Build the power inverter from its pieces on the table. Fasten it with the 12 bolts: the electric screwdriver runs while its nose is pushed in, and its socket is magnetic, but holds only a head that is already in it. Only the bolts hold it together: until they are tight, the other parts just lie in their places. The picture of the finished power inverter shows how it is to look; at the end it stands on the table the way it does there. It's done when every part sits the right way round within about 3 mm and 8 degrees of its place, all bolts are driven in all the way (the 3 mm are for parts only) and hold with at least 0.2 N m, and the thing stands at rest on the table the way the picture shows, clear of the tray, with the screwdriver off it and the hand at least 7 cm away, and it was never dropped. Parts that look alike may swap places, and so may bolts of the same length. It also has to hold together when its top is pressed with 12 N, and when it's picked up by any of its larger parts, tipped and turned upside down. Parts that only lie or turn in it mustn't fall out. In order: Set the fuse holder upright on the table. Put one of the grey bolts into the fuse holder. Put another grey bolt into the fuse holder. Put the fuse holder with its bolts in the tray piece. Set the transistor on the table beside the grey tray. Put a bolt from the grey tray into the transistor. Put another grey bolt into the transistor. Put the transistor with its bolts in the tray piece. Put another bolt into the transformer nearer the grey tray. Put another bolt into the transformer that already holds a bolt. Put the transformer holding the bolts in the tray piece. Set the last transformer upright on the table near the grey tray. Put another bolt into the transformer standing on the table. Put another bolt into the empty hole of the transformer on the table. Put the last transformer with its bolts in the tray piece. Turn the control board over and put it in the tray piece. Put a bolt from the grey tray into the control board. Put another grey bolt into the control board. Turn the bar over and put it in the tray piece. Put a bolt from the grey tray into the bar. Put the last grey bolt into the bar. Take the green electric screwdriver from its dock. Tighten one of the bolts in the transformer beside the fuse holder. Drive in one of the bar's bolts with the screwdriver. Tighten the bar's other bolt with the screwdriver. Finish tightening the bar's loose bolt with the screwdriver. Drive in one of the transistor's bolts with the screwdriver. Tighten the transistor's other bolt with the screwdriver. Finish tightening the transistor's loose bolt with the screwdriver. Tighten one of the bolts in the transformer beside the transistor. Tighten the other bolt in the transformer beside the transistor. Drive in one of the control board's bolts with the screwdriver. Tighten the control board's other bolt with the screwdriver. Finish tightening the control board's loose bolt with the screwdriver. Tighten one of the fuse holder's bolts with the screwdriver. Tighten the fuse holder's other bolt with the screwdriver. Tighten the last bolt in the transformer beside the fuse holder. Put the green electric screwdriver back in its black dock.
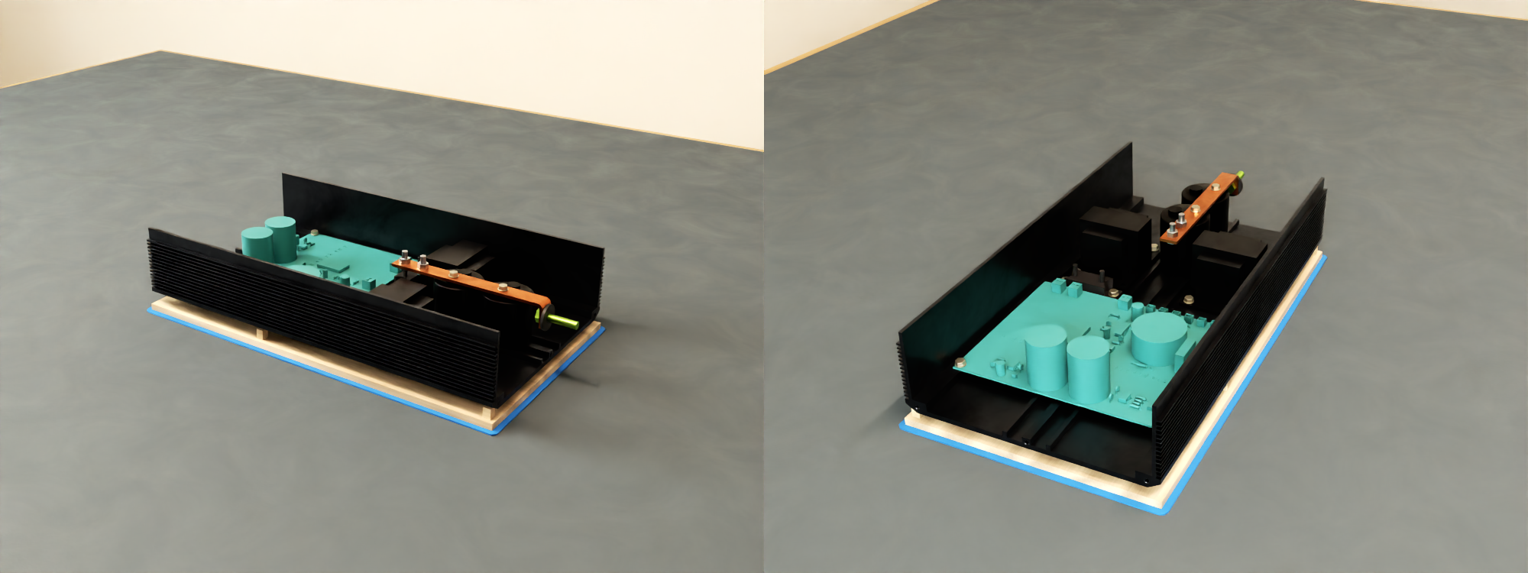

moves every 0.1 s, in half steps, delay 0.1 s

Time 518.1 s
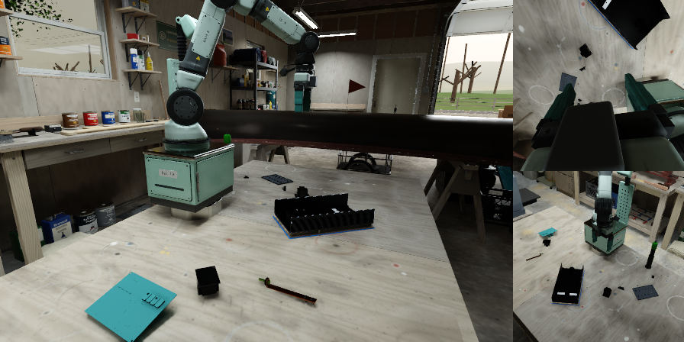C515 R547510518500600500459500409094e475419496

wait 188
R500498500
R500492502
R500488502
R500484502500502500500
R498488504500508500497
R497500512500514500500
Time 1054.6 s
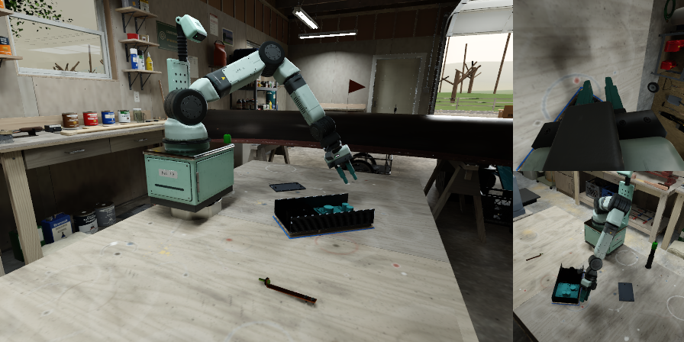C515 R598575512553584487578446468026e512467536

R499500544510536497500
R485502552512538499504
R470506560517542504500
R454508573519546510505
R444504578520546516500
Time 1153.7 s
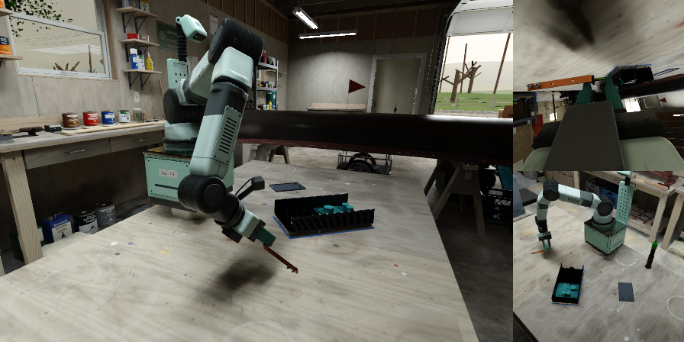C515 R512580409548572550434493575028e496468421

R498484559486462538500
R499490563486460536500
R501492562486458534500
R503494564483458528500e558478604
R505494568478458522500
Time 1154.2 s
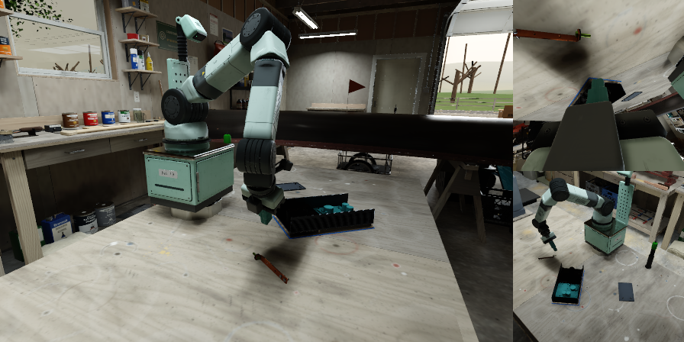C515 R512577426505588548415478548000e512459446

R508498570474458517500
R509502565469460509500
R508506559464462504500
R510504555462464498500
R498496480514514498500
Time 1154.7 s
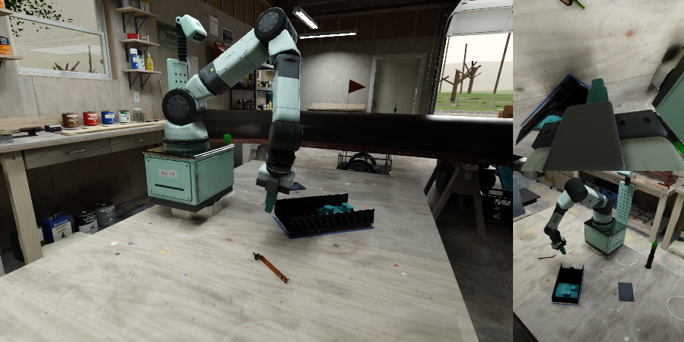C515 R514577443485597516404481521000e517451476

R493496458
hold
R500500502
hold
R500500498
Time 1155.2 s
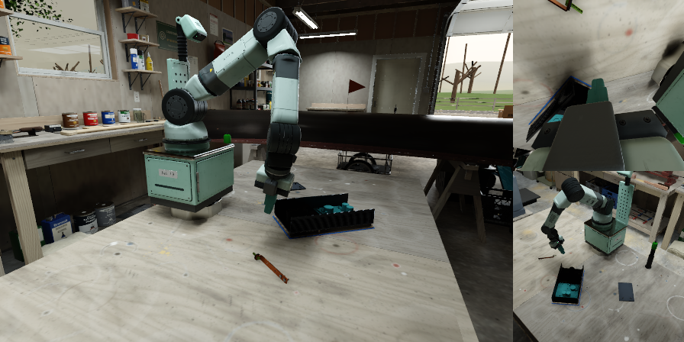C515 R513577438488594531407478530000e517453465

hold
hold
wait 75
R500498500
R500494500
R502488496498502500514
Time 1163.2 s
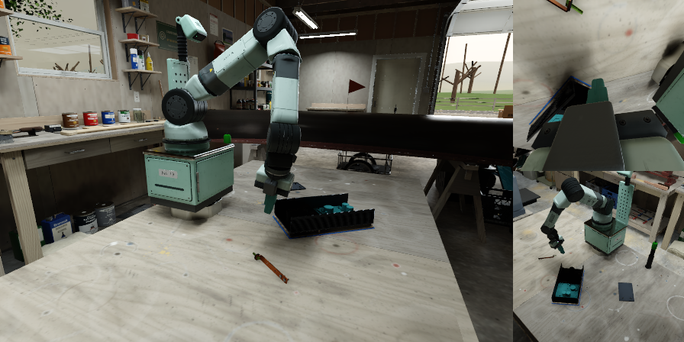C515 R513576438488594531407478531000e517453465

R502486484496506500509
R501484472492512501524
R501484456486520502500
R502486443482526502537
R503490431480534502500
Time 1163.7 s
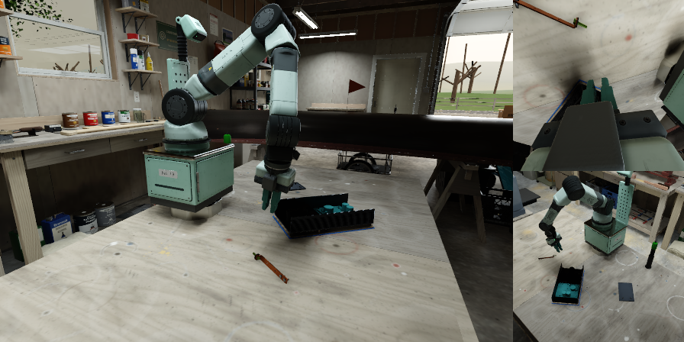C515 R514572428491597523413481546028e515451465

R504494425478538500536
R504496423477538496500e505512491
R504498427479536496518
R503498437481532496500
R505498449483528496503
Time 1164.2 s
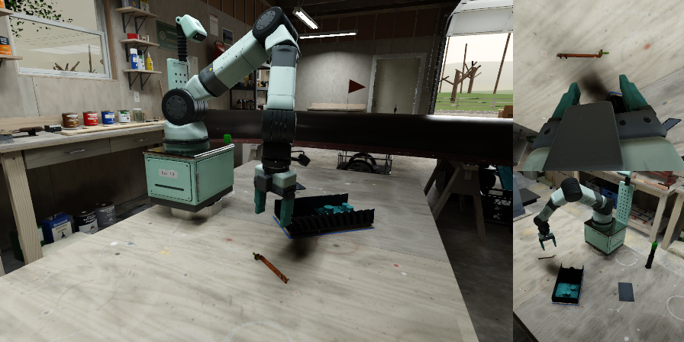C515 R515571409497600506434493575075e517454462

R504498461487520495500
R501500476494512497500
R499500488
R500500496498502500500
hold
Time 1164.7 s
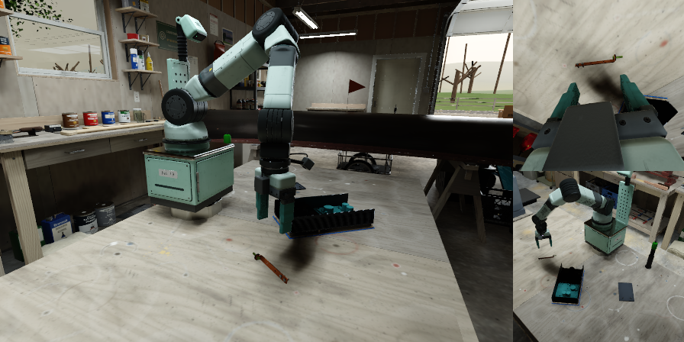C515 R515571403500600500443500582078e517455461

hold
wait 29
R500502502500500500496
R496506504498500502500
R491512511498502504483
R482522520495504509500
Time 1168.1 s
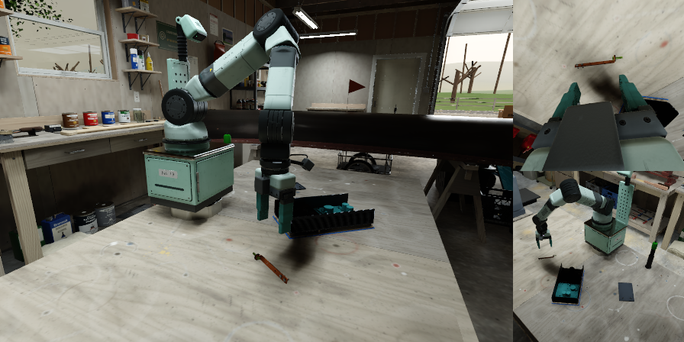C515 R514572404498600499443500582061e517456462

R475532527493504511485
R469544533491506513500
R469552533491506513492
R475550531491506513500
R478542522493504511500
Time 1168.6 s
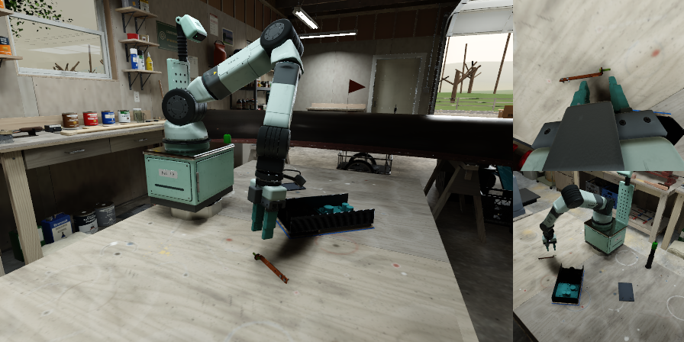C515 R507584412487599492448499585039e523463467

R487530511497502506500
R492520505498502502500
hold
R498502500500500500503
hold
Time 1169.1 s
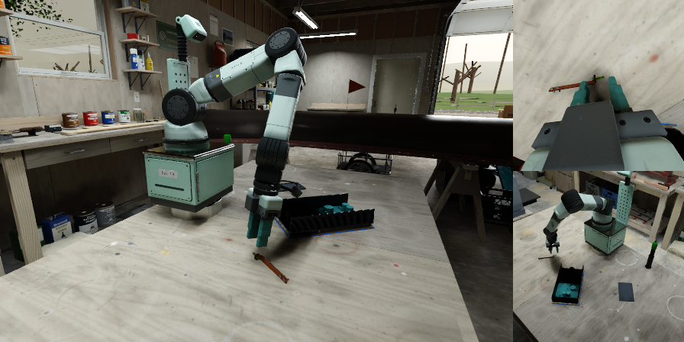C515 R505588414484598491449500586039e525466468

R500500500500500500496
hold
hold
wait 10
R500504498
R498510498
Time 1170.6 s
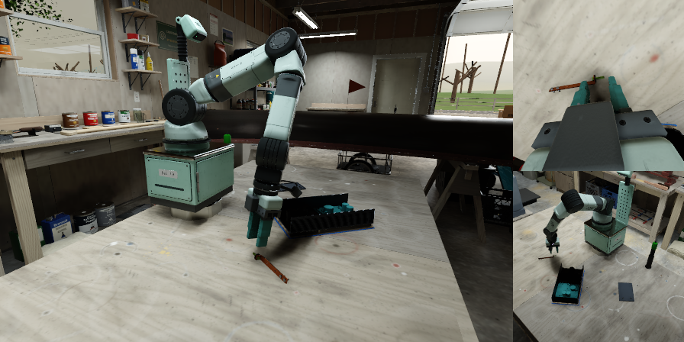C515 R505588414484598491449500586038e525466467

R498522496
R495532494e506524483
R495534494
R497532492
R497524494
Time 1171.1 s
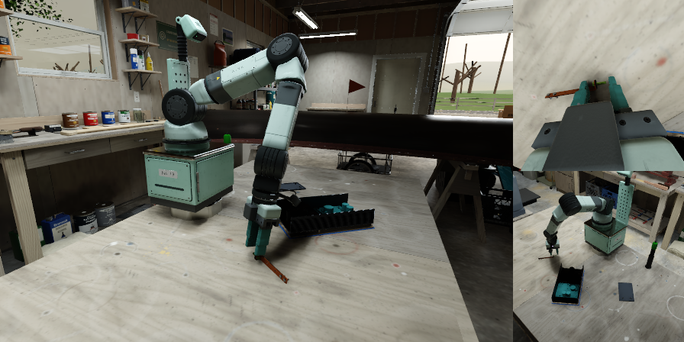C515 R504596412484598491449499586038e526472462

R496516498
R498508502
hold
hold
R500500500500500500462
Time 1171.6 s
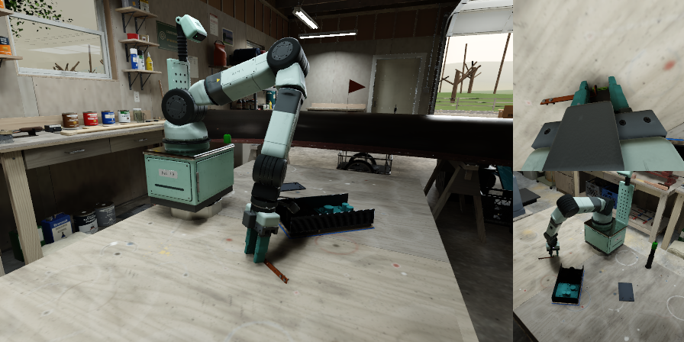C515 R503599412484598491449500586038e526473461

hold
hold
hold
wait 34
R500498500
R500492500
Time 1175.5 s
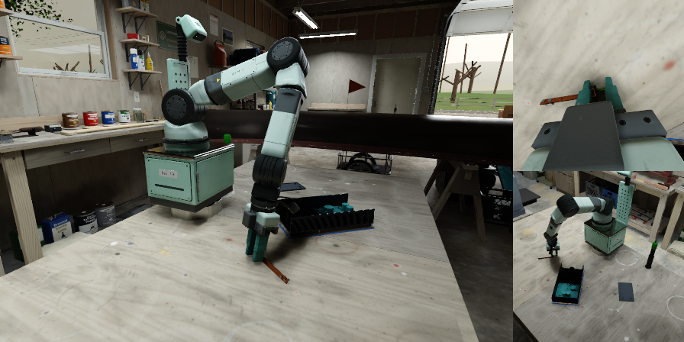C515 R503599412484598491449499586026e526473461

R500486500
R499482494
R498480486
R493480475
R488482463
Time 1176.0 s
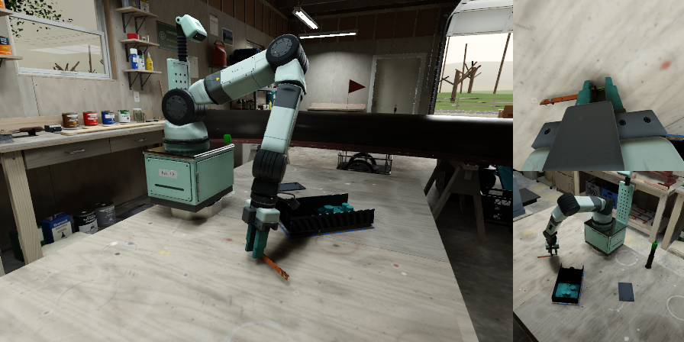C515 R503594410484598491449499586026e525471461

R486494459
R488508459
R491518471
R494522483
R497518492
